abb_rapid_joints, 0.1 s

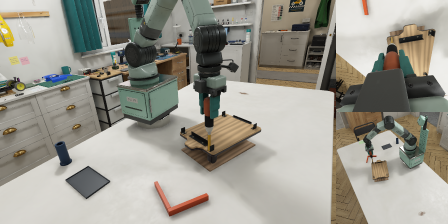R joints 2 36 -28 102 23 47 69, 450 -214 236, 0 0 -100, -94 34 0, 34. Camera 717 -763 517, -57 71 -41, 80 59 -8
MoveAbsJ [1.6,36.4,-28.2,102.2,22.5,46.8,69.2], vmax, fine, tool0;
g_MoveTo 34.0;

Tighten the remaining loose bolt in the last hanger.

MoveAbsJ [1.6,36.6,-28.1,102.3,22.6,46.3,69.1], vmax, fine, tool0;
g_MoveTo 24.0;
